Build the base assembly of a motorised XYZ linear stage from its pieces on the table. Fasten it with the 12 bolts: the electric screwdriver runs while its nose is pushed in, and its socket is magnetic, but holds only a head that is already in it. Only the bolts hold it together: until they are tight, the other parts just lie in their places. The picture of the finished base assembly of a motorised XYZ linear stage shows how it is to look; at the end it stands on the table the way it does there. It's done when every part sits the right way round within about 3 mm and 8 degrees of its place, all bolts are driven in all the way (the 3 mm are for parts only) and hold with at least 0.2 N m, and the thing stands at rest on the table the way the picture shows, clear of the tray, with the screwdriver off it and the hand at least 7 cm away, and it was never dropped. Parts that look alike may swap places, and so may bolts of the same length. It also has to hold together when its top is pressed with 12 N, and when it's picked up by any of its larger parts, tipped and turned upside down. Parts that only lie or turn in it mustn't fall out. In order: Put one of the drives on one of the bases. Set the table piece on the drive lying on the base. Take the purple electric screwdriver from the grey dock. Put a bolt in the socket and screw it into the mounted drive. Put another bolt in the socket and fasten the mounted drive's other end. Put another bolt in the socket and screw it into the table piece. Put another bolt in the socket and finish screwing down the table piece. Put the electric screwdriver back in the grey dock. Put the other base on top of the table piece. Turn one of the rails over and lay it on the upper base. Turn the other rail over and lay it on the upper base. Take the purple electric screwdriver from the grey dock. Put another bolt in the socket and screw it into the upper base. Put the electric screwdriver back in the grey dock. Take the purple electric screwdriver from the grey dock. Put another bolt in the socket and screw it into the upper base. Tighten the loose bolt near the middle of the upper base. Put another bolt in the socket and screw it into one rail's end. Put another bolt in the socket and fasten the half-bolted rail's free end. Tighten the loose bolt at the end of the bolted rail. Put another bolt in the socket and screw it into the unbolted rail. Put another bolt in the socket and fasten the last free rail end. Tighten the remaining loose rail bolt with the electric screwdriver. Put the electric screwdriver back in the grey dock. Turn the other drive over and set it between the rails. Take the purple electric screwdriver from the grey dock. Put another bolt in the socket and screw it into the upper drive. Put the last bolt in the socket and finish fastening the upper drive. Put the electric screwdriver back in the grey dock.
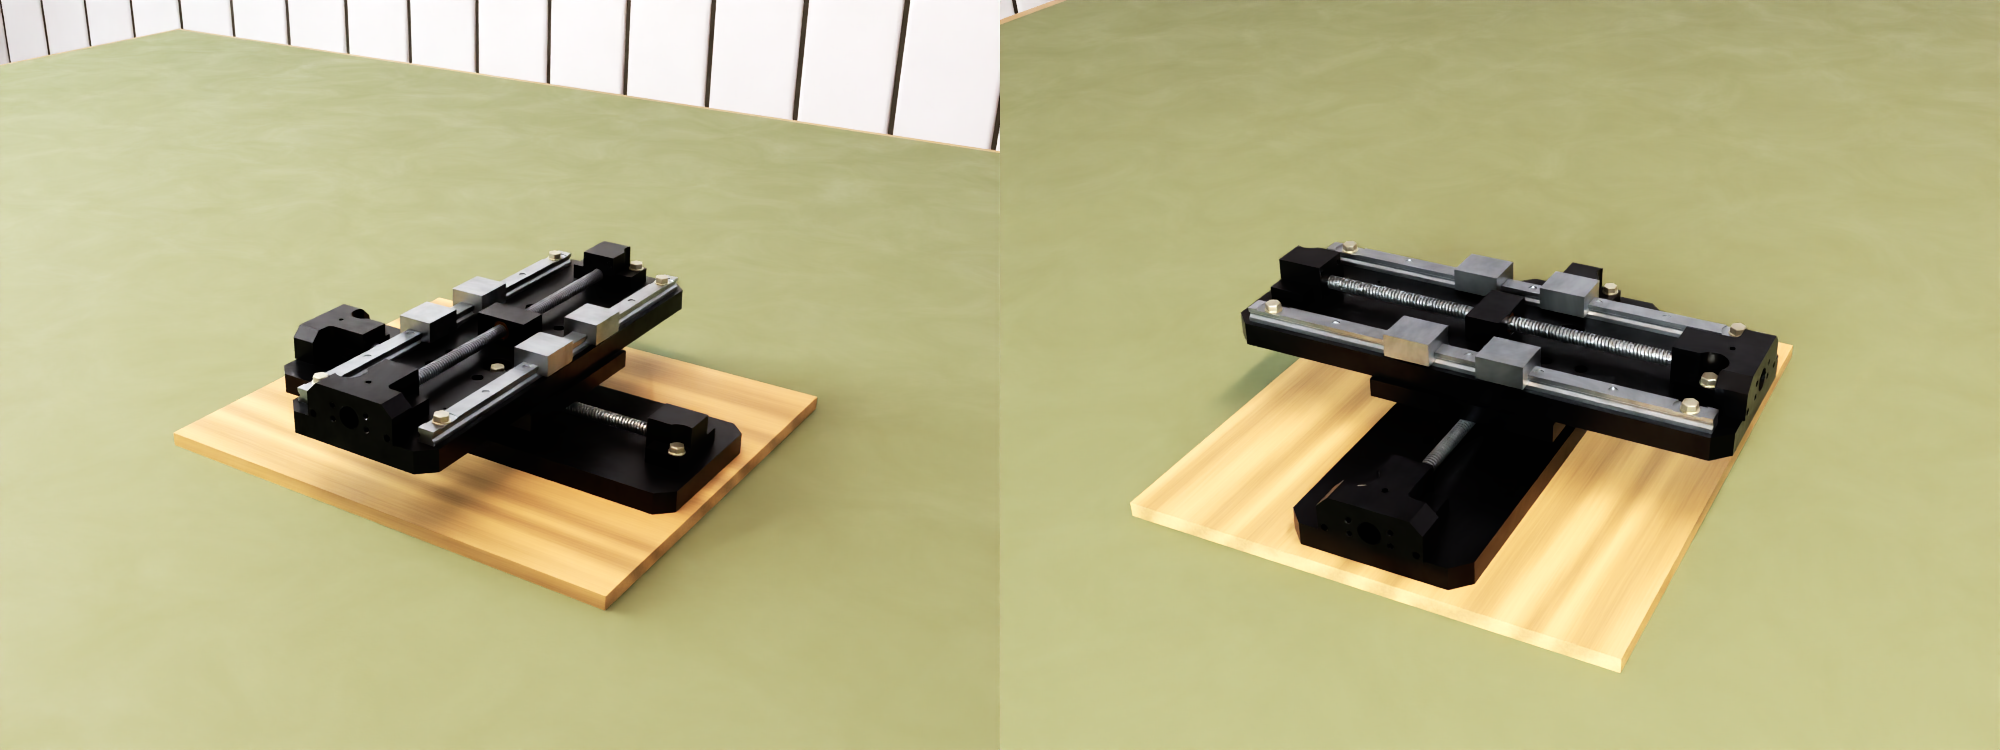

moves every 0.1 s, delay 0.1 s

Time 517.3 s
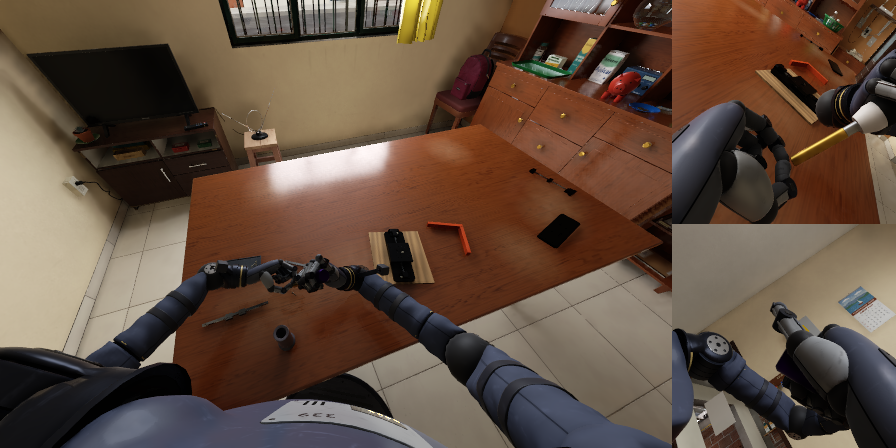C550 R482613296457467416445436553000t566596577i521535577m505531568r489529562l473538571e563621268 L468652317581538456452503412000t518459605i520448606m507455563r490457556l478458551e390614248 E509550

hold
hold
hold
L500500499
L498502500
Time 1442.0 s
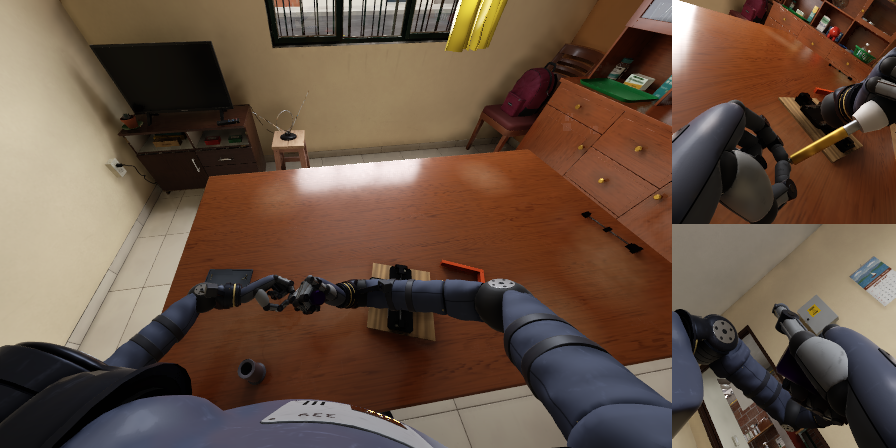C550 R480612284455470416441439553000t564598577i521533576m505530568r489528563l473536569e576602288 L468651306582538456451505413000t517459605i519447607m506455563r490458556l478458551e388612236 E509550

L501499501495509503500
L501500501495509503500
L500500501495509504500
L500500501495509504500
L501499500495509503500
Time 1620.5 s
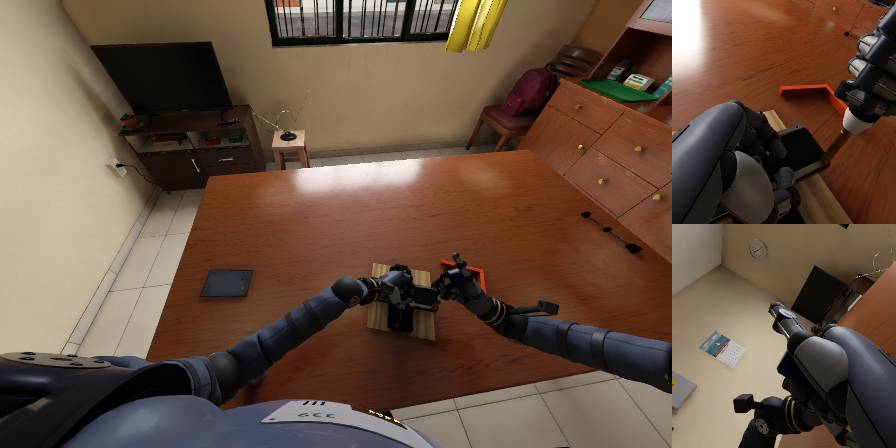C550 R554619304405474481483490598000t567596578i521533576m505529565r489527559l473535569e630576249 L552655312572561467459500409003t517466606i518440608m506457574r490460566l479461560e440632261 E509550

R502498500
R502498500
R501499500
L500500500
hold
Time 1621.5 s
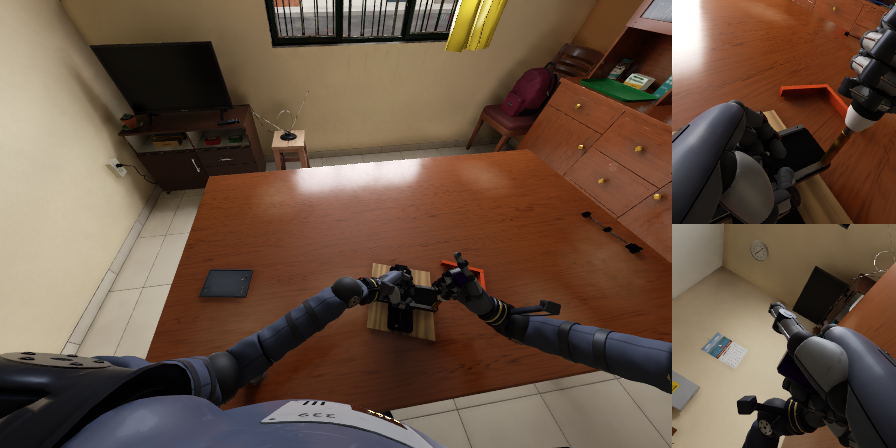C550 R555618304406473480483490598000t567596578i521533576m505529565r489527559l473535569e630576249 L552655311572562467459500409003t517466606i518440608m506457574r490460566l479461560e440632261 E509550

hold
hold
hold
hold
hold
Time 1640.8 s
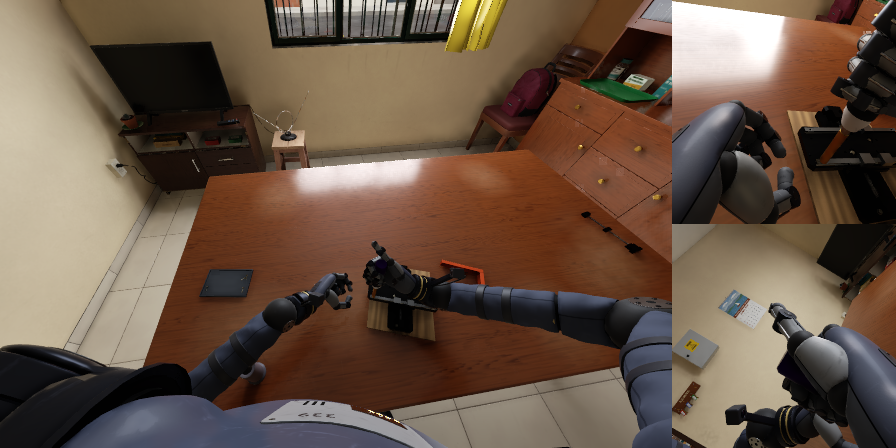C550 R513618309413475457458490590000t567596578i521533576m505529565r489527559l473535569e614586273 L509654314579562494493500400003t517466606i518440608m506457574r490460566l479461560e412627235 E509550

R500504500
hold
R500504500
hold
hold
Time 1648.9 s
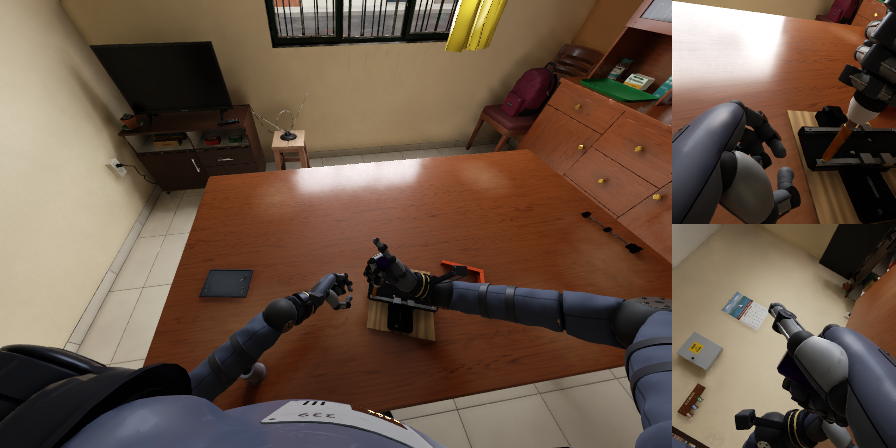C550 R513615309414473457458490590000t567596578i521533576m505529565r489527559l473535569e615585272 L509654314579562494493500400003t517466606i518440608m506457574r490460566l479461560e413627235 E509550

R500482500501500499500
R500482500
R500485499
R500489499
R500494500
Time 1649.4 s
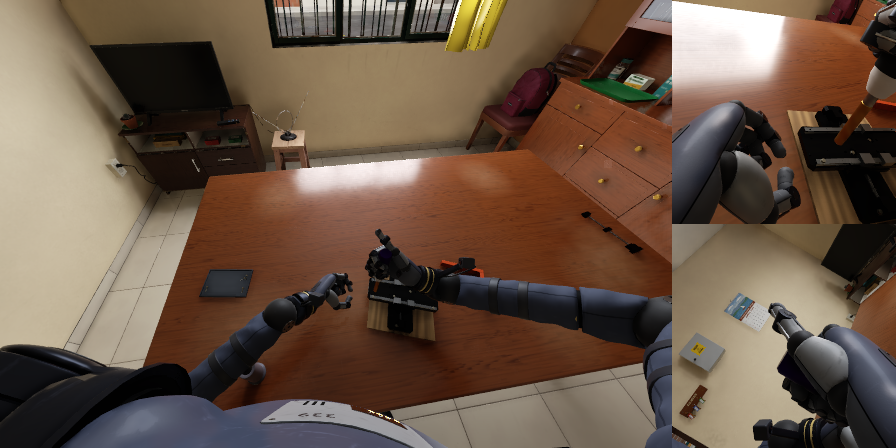C550 R513606309414474457458490590000t567596578i521533576m505529565r489527559l473535569e618580271 L509654314579561494493500400003t517466606i518440608m506457574r490460566l479461560e412627235 E509550

hold
hold
hold
hold
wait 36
R509499502 L493498503500499501500t500507500i499492500
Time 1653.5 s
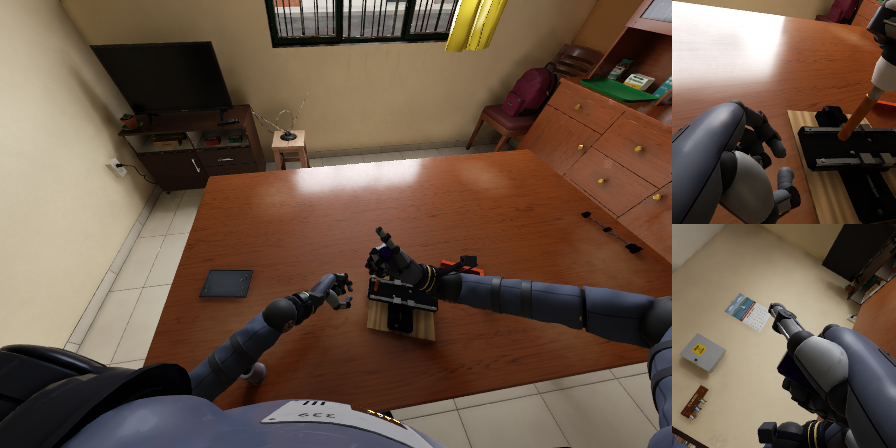C550 R513605309414474457458490590000t567596578i521533576m505529565r489527559l473535569e618580271 L509654314579562494493500400003t517466606i518440608m506457574r490460566l479461560e413627235 E509550

R528499505e509487494 L479495509499495504500t499515501i498484500
R544499509 L466495514498492507500t500506500i499494500
R549498512 L459498516497491508500t499509501i499492500
R549498512 L457500518497491509500t499505499
R548499511 L456501519497490509500t498512506i498487508e486495502
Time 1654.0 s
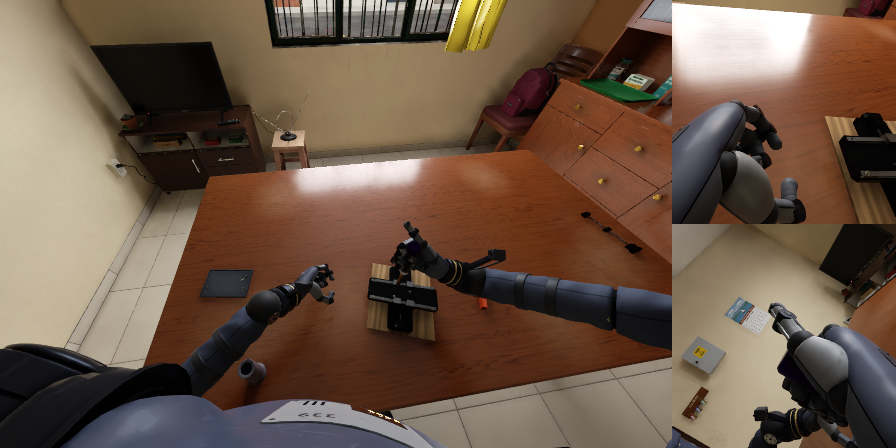C550 R532605314414474457458490590000t567596578i521533576m505529565r489527559l473535569e623574267 L494654320572569501505496400022t517478607i517427608m506457574r490460566l479461560e409625234 E509550

R548499511500500500500 L455500518496490509500t498513513i498483517
R549500511 L453500515496489509500t500514516i499486515
R549500512e502495500 L453500513496489510500t501509510
R550501512 L454501511495489510500t502504504
R546500512 L454500509494488510500t500501501
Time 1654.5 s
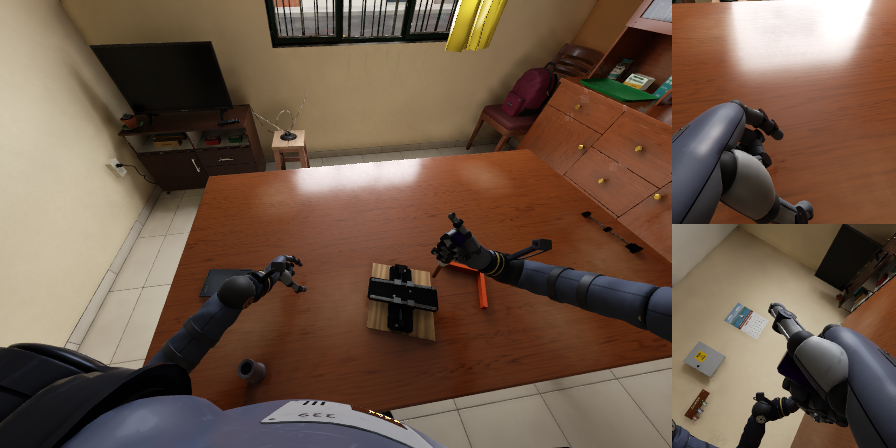C550 R556605319413474458459491591000t567596578i521533576m505529565r489527559l473535569e626570263 L471654328560579507523492403049t516496623i515408625m506457574r490460566l479461560e402621234 E509550

R541500510 L453500507493488509500t499502501
R532500507 L453501505493488509500
R521500504 L453501502492488510500t499501500
R511500503 L453501500492487510500e488491504
L452500498491487509500
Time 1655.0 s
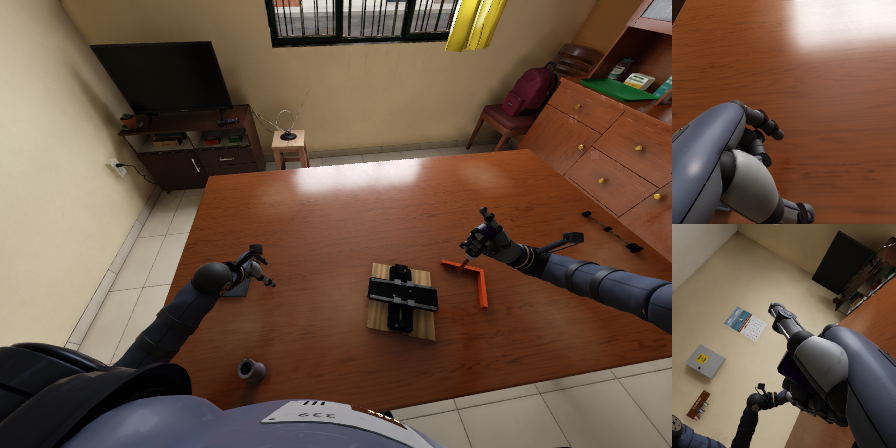C550 R576605324413474458458491590000t567596578i521533576m505529565r489527559l473535569e625571264 L445654331544589508545486412051t515498625i515408625m506457574r490460566l479461560e396618235 E509550

L451501496490487509500
L452502493490486509500
L453504489489486508500
L454506484489486508500
L457507482489487507500
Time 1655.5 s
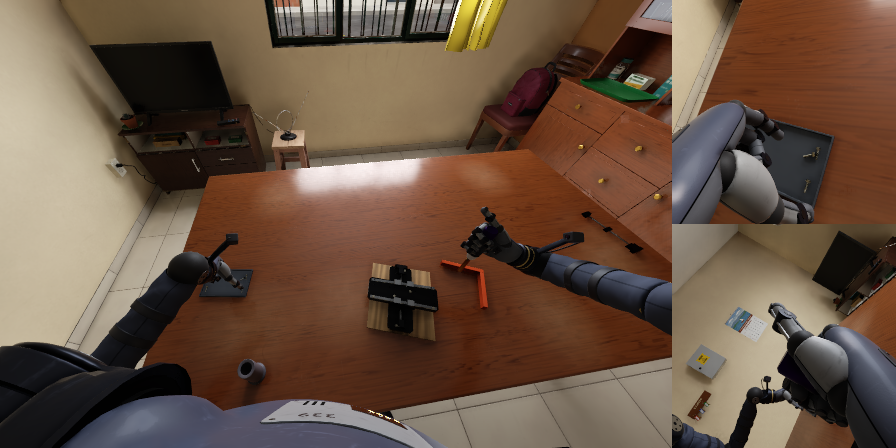C550 R577605325414473457458491590000t567596578i521533576m505529565r489527559l473535569e625571265 L417656327527596499570479432050t515498624i515408625m506457574r490460566l479461560e390614235 E509550

L462507484490489506500
L470506488492491505500e493493501
L480505491494494503500
L489503495497496502500
hold
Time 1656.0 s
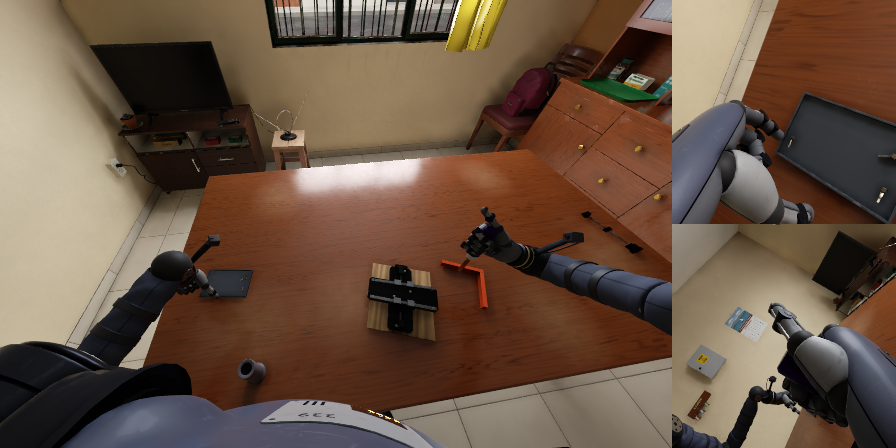C550 R577605325414473457458491590000t567596578i521533576m505529565r489527559l473535569e625571265 L400659319520597489582477448050t515498624i515408625m506457574r490460566l479461560e387610234 E509550

hold
L500500500
hold
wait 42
L500502499
L501510499
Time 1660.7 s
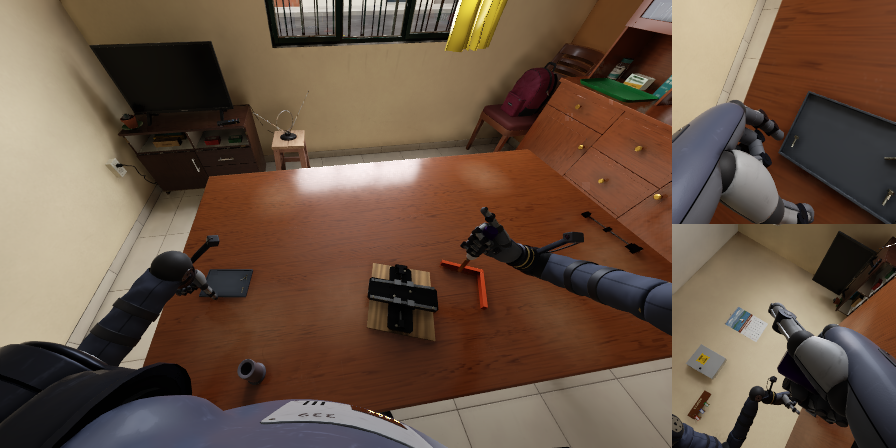C550 R577605325414473457458491590000t567596578i521533576m505529565r489527559l473535569e625571265 L400660319519597489583477449050t515498624i515408625m506457574r490460566l479461560e387610234 E509550

L502516499
L502514501
L504509502
L505503502
L506500502
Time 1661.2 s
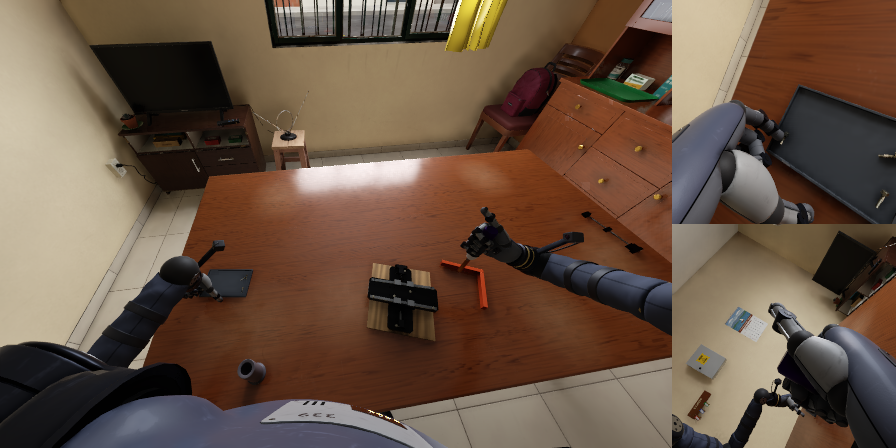C550 R577605325414473457458491590000t567596578i521533576m505529565r489527559l473535569e625571265 L401665320520597489583477449050t515498624i515409625m506457574r490460566l479461560e389612234 E509550

L507499502
L508499503
L507500503
L507500503
L507501503
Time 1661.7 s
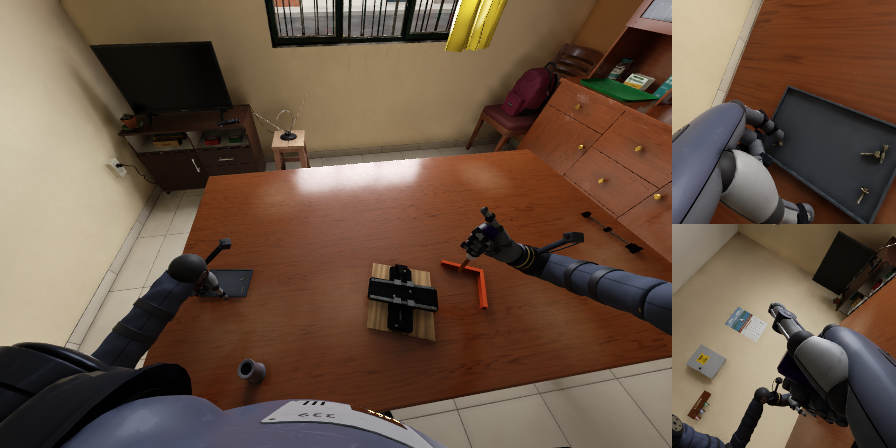C550 R577605325414473457458491590000t567596578i521533576m505529565r489527559l473535569e625571265 L405665321519597489583478449050t515498624i515409625m506457574r490460566l479461560e391614236 E509550

L507501504
L507500503
L507498502
L503492501
L500486500t500504500i500496500
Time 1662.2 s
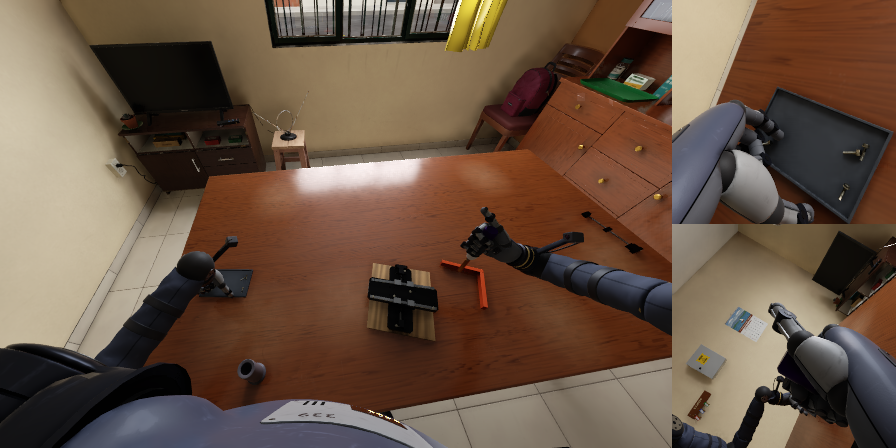C550 R577605325414473457458491590000t567596578i521533576m505529565r489527559l473535569e625571265 L409665323519597489583477449050t515498624i515409625m506457574r490460566l479461560e393616239 E509550

L500483501
L501484501e494496506
L501486501
L500488500
hold
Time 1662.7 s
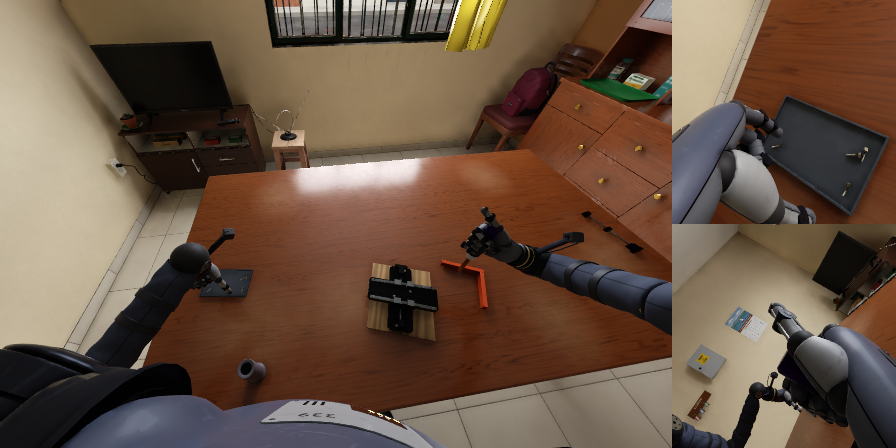C550 R577605325414473457458491590000t567596578i521533576m505529565r489527559l473535569e625571265 L409657323519597489583478449056t515502624i515405625m506457574r490460566l479461560e390614241 E509550

hold
L500500500
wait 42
L500500499t500497500i500503500
L497500495500503500500t500494501i500506501r500500499
L493500491500505500500t501483501i501516501m500500497r500500497l500500498
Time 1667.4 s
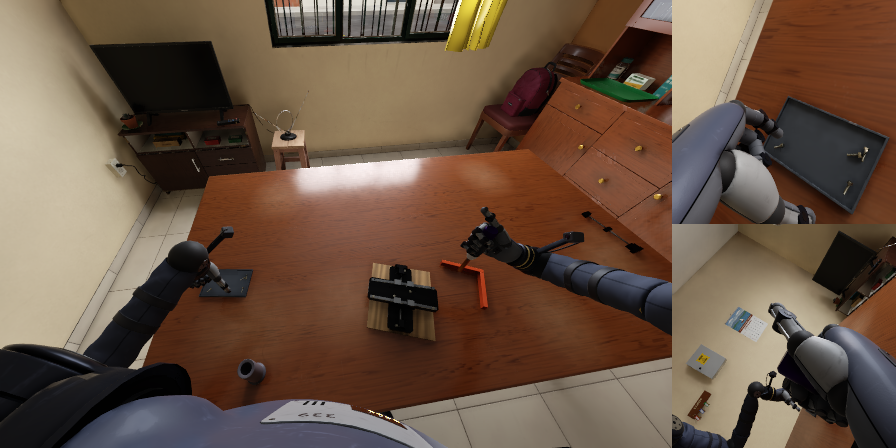C550 R577605325414473457458491590000t567596578i521533576m505529565r489527559l473535569e625571265 L409656323519597489583477449054t515500624i515406625m506457574r490460566l479461560e390614241 E509550

L490503487500507500500t501474499i501526499l500500497
L490508486500508500500i501521499m500500497r500500497l501500497
L491509489500506500500t499512499i499487499m500500502r500500502l500500502
L494506493500503500500l500500502
L498503496500502500500m500500503
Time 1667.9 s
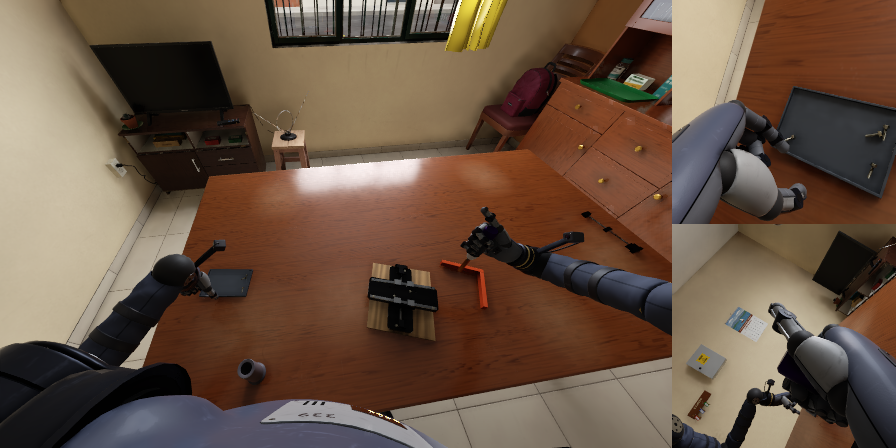C550 R577605325414473457458491590000t567596578i521533576m505529565r489527559l473535569e625571265 L404659317518597486576477439032t515485625i515420626m506457572r491460564l479461558e386609233 E509550

Ll500500501
hold
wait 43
L500501500
L500507500
L500514500
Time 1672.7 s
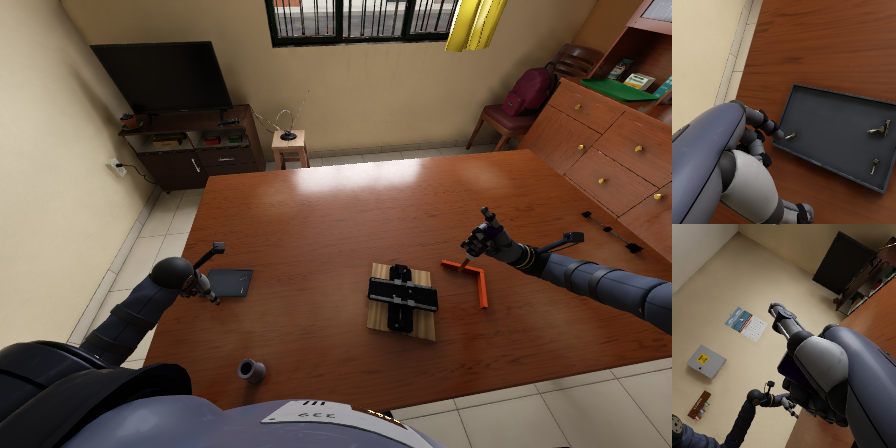C550 R577605325414473457458491590000t567596578i521533576m505529565r489527559l473535569e625571265 L404659316518597486576478438050t515498624i515409625m506457574r491460566l479461560e386609231 E509550

L500514499
L500510499
hold
hold
L500500500
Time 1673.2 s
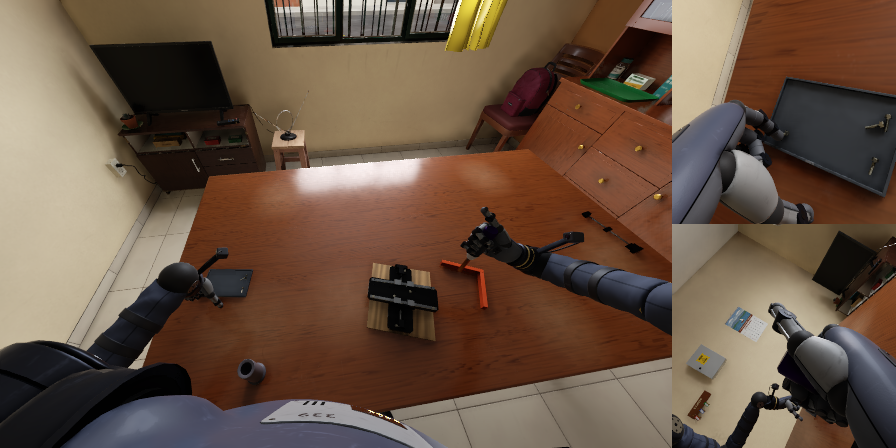C550 R577605325414473457458491590000t567596578i521533576m505529565r489527559l473535569e625571265 L404665316518597486576477438050t515498624i515409625m506457574r491460566l479461560e387610231 E509550

hold
hold
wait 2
L500501500
hold
L500502500
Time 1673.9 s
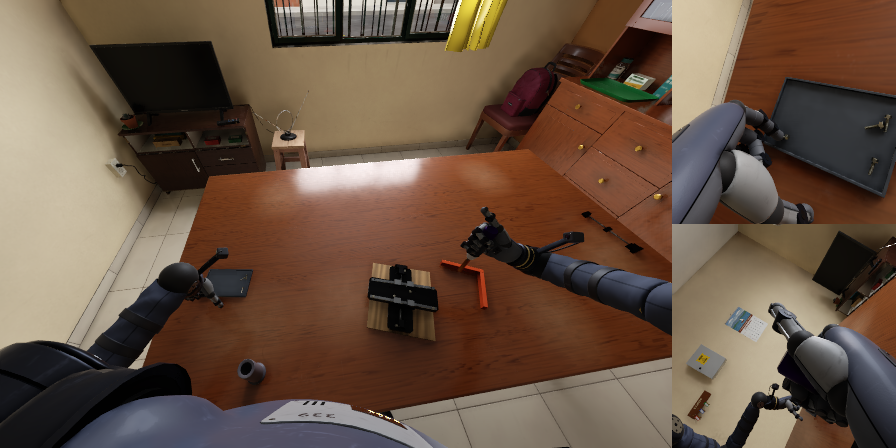C550 R577605325414473457458491590000t567596578i521533576m505529565r489527559l473535569e625571265 L404665316518597486576478438050t515498624i515409625m506457574r491460566l479461560e388610231 E509550

hold
L500501499
L500501500i501500500
L502501502
L505501504
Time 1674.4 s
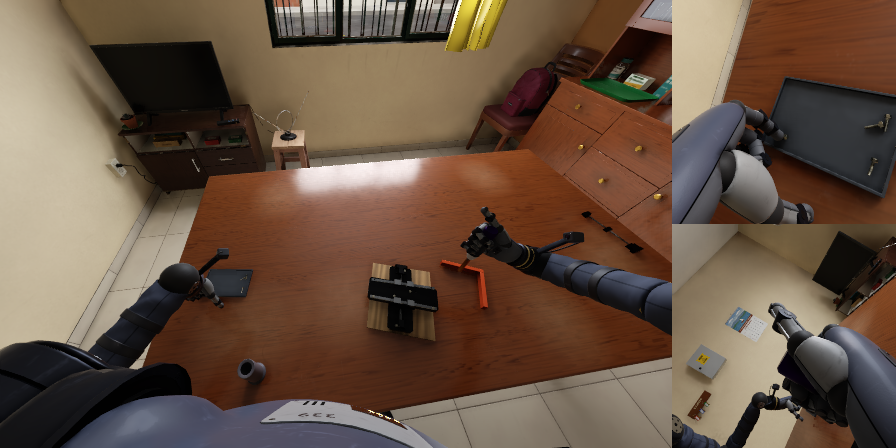C550 R577605325414473457458491590000t567596578i521533576m505529565r489527559l473535569e625571265 L404665316518597486576478438050t515498624i515409625m506457574r491460566l479461560e388610231 E509550

L506502505
L506502506
L506502505
L505502504
L503502502
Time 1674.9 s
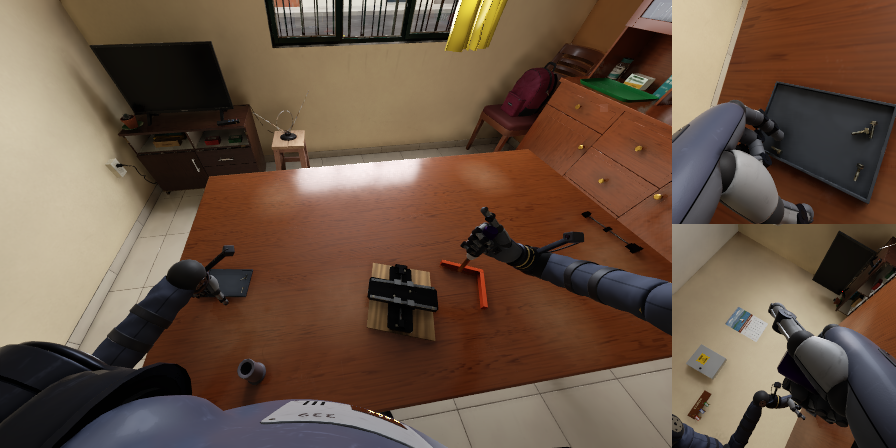C550 R577605325414473457458491590000t567596578i521533576m505529565r489527559l473535569e625571265 L407666319517598487576478438050t514498624i515409625m506457574r491460566l479461560e389612234 E509550

L501502501i501500501
hold
hold
Li501499500e525518493
hold
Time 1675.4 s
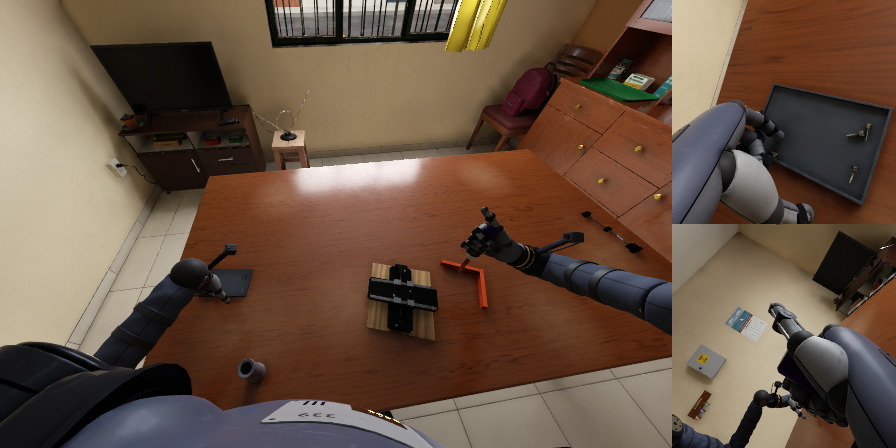C550 R577605325414473457458491590000t567596578i521533576m505529565r489527559l473535569e625571265 L408666320517598487576479438050t514498624i515410626m506457574r491460566l479461560e390613235 E509550

L501500499499500499500t500501500i501497500
R500499500 L500494500i501498500
L499487501t501503500i501496500
L499482501499500499500i500498499
L499482500t500503500
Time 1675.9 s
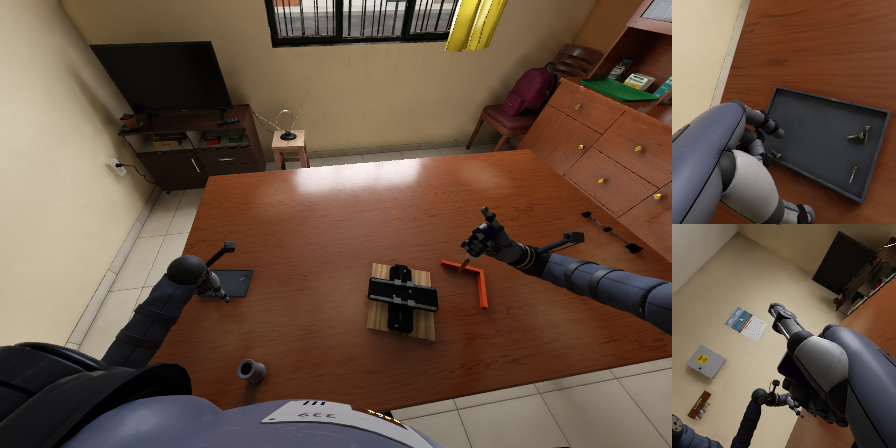C550 R577605325414473457458491590000t567596578i521533576m505529565r489527559l473535569e625571265 L408662320518597486576477439054t515500624i516405626m506457574r491460566l479461560e396617233 E509550

L500487500
L500493500t500501500
hold
hold
hold
hold
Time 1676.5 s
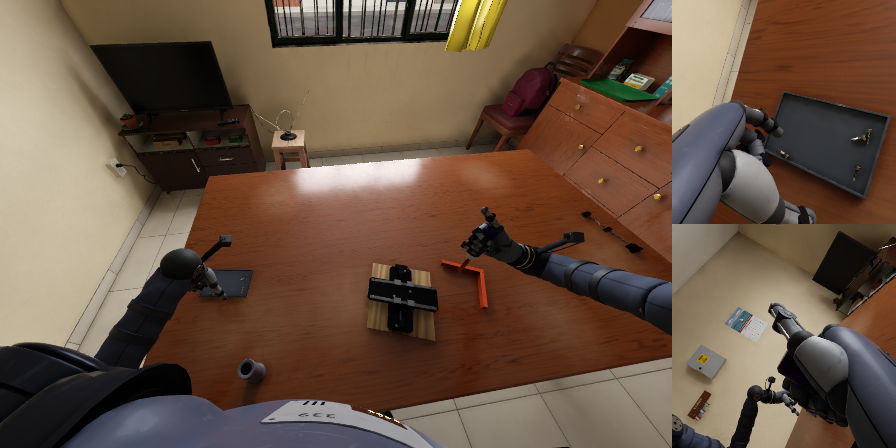C550 R577605325414473457458491590000t567596578i521533576m505529565r489527559l473535569e625571265 L408657320518597485576476439056t515502624i516405625m506457574r491460566l479461560e394617235 E509550

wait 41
Lt500498500i500502500
L508497498500501500500t500496501i500505501
L521494496500503500500t500490501i500511501m500500498r500500498l500499498
L532495494500504500500t500484501i500517501m500500497r500500497l501500497
L538498493500504500500t500486500i500514500m500500497l501500497
L538504493500504500500t500505499i500492499m500500502r500500502l500500502e511508505
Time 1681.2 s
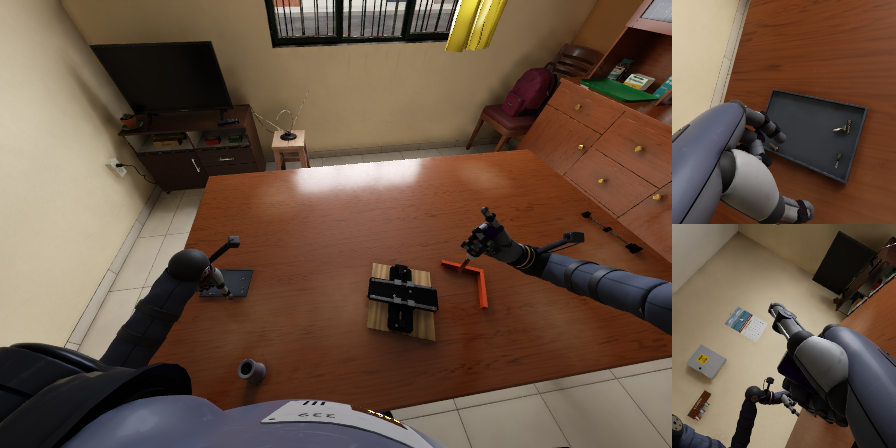C550 R577605325414473457458491590000t567596578i521533576m505529565r489527559l473535569e625571265 L416656319518597485573477436041t515492625i516417626m506457573r491460564l479461558e396618236 E509550

L534509494500504500500r500500502l500500502
L525509496
L516507498r499500501l500500501
L508504499500501500500
hold
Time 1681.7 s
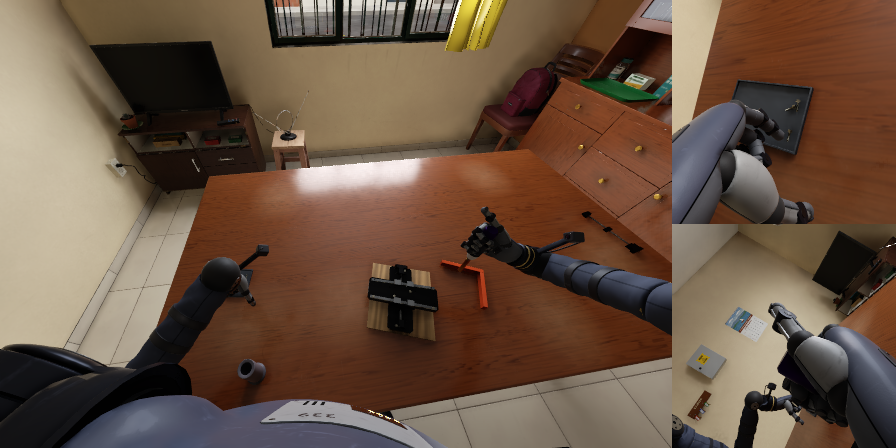C550 R577605325414473457458491590000t567596578i521533576m505529565r489527559l473535569e625571265 L431659316517597484570477433049t515497624i515409625m506457574r490460566l479461559e402622237 E509550

hold
hold
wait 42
L500501500
L500509500
L500516500
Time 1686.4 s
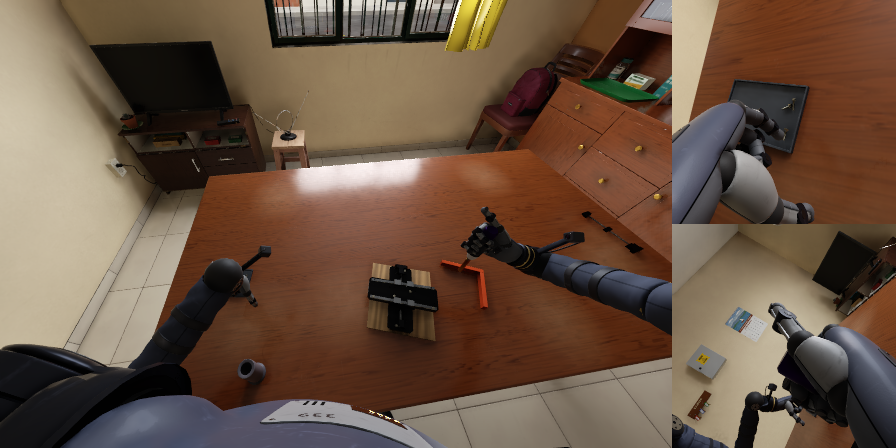C550 R577605325414473457458491590000t567596578i521533576m505529565r489527559l473535569e625571265 L432660316516597484570477432050t515498624i515409625m506457575r490460566l479461560e402622237 E509550

L498514501
L497507502
L495502503
L494500504
L494499505
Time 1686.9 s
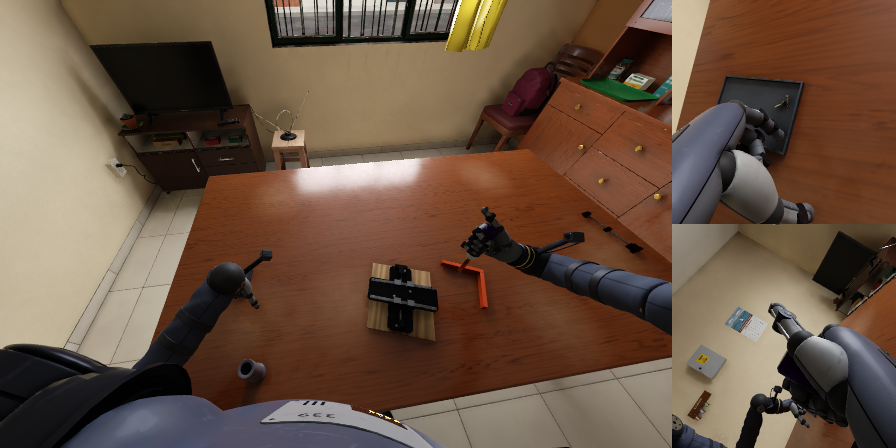C550 R577605325414473457458491590000t567596578i521533576m505529565r489527559l473535569e625571265 L431665317517597484570477432050t515498624i516409625m506457575r490460566l479461560e403622236 E509550

L494500505
L493500504
L493500503
L493500503
L494499503
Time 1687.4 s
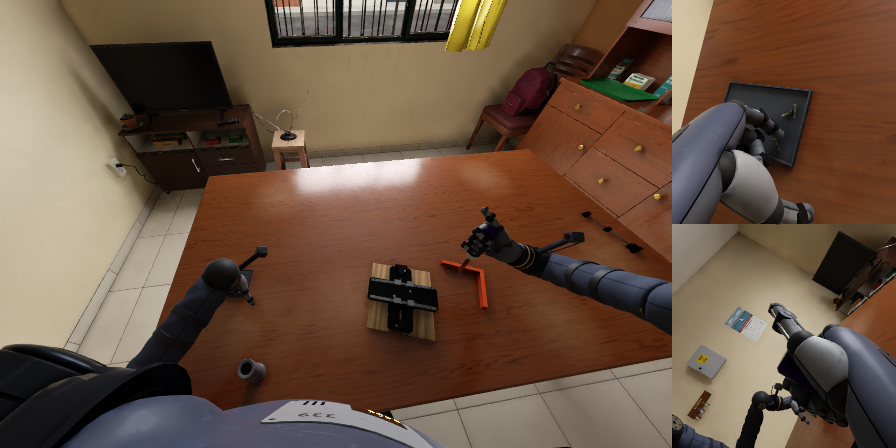C550 R577605325414473457458491590000t567596578i521533576m505529565r489527559l473535569e625571265 L428665319517597484570477432050t515498624i516409625m506457575r490460566l479461560e402622237 E509550

L497493502
L499487501t500503500i500497500
L500483500t500504500i500496500
L499483500e495497506
L499485501
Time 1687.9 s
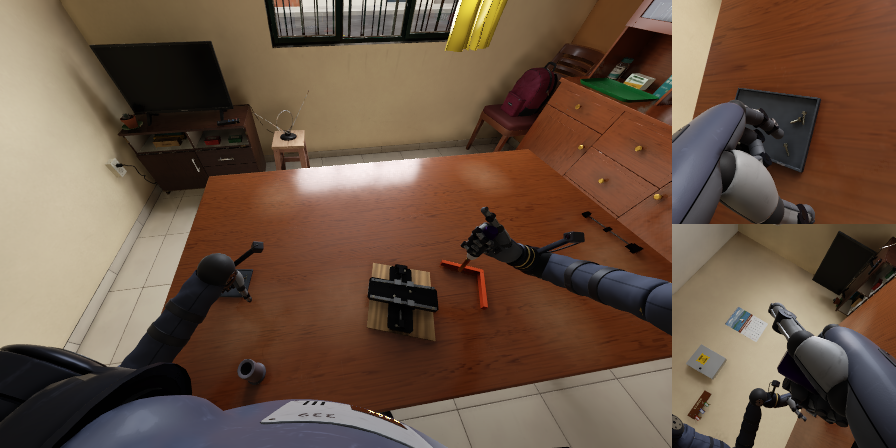C550 R577605325414473457458491590000t567596578i521533576m505529565r489527559l473535569e625571265 L426660320516597484570477432054t515500624i515406625m506457575r490460566l479461560e400621239 E509550

L499488501
L500493500
hold
hold
hold
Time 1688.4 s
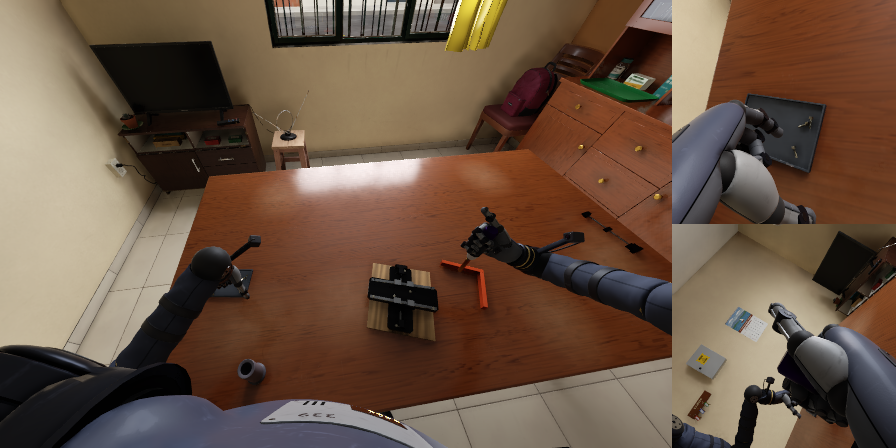C550 R577605325414473457458491590000t567596578i521533576m505529565r489527559l473535569e625571265 L426655321516597484570477432056t515501624i515405625m506457575r490460566l479461560e399621241 E509550

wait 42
L501501497500498500500t500497501i500504501
L504505492500495500500t500490501i500511501m500500498r500500498l500500498
L505508490500494500500t500482501i500518501m500500497r500500497l501500497
L505508492500495499500t501476499i501524499m500500497
L503506495500496500500t500506499i500493499m500500502r500500502l500500501
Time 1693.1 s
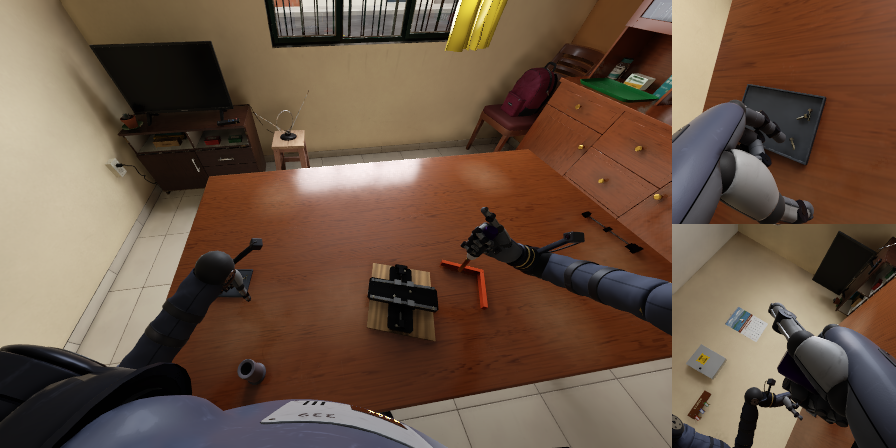C550 R577605325414473457458491590000t567596578i521533576m505529565r489527559l473535569e625571265 L427657318517597484573477436041t515492625i515416626m506456573r490460564l479461558e401622239 E509550

Lr500500502l500500502
Lm500500502
hold
hold
hold
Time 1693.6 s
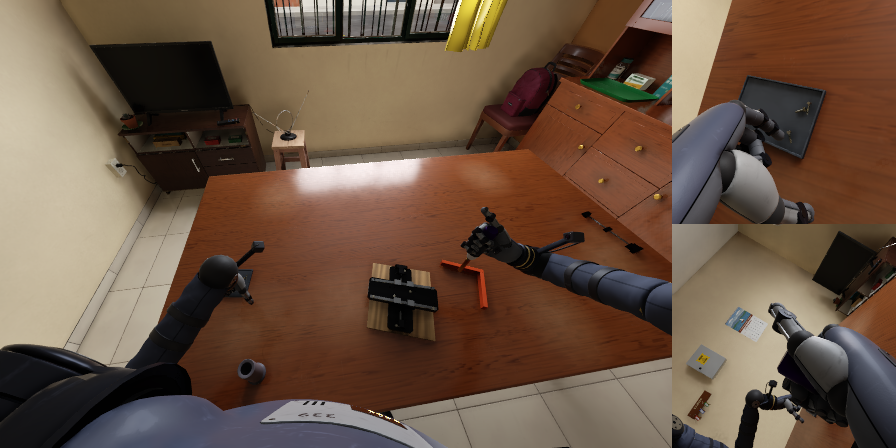C550 R577605325414473457458491590000t567596578i521533576m505529565r489527559l473535569e625571265 L428659317518597485576477439050t515498624i515409625m506457574r490460566l479461559e403622237 E509550

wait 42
L500503499
L500510499
L500515500
L500512500
L500507500
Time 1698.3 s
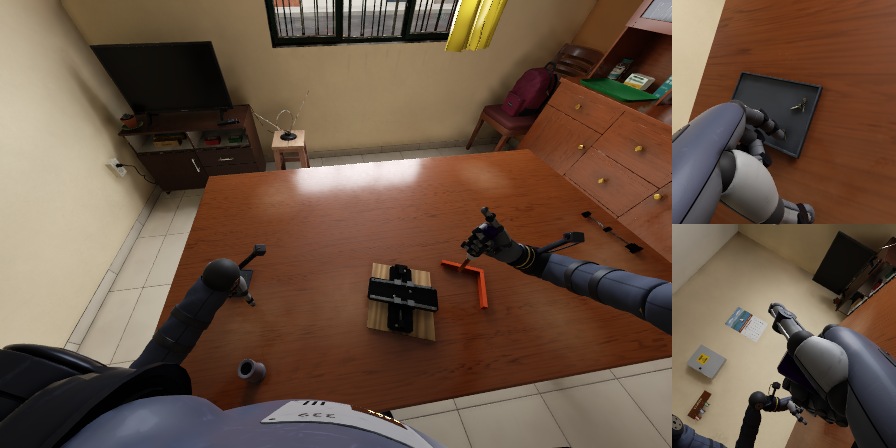C550 R577605325414473457458491590000t567596578i521533576m505529565r489527559l473535569e625571265 L428663317518597485575476439051t515498624i515409625m506457574r490460566l479461559e403623236 E509550

hold
hold
L499500500
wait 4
L500501499
L500503499
L500503500
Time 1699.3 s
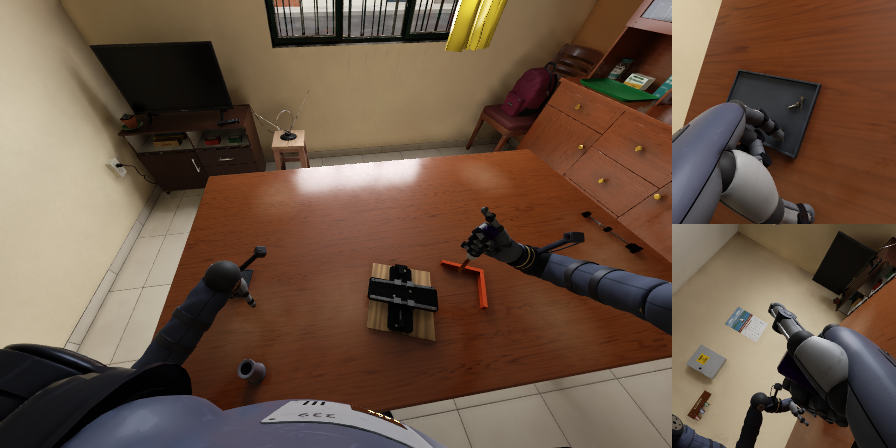C550 R577605325414473457458491590000t567596578i521533576m505529565r489527559l473535569e625571265 L428665317518597485575477439051t515498624i515409625m506457574r490460566l479461559e403623236 E509550

L500503500
hold
L499503501
L497503504i499497500
L496503506
L496503507
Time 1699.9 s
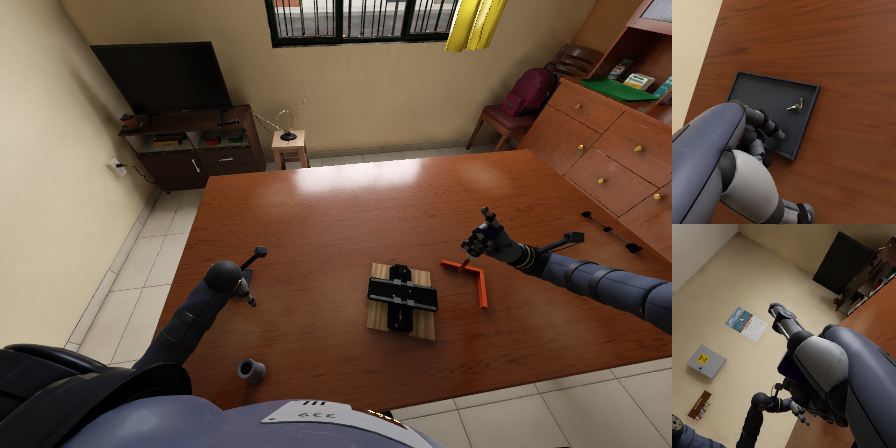C550 R577605325414473457458491590000t567596578i521533576m505529565r489527559l473535569e625571265 L428665318517597486576477439049t515498624i515412625m506457574r490460566l479461559e403623237 E509550

L496503507i500495500
L496503506i501494500
L496501507i501499500
L496502507
L496502507
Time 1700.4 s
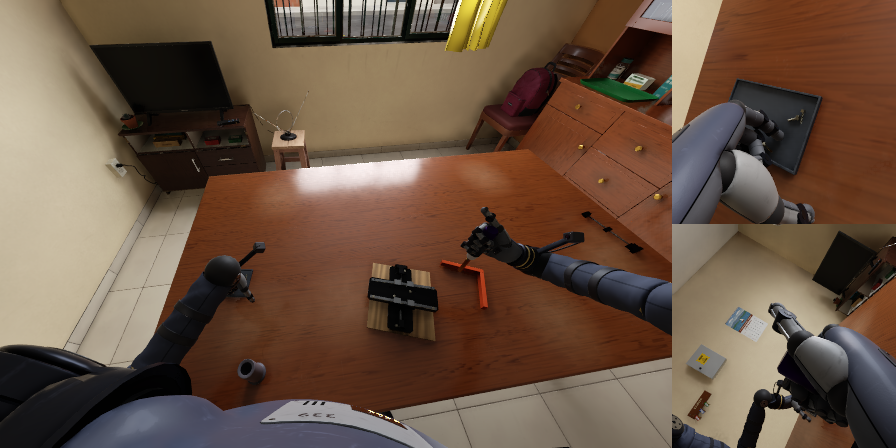C550 R577605325414473457458491590000t567596578i521533576m505529565r489527559l473535569e625571265 L426665321517597485576477439051t515498624i515408626m506457574r490460566l479461559e403623239 E509550

L496503507
L496503507
L497503507
L496503507i501495500
L496503507
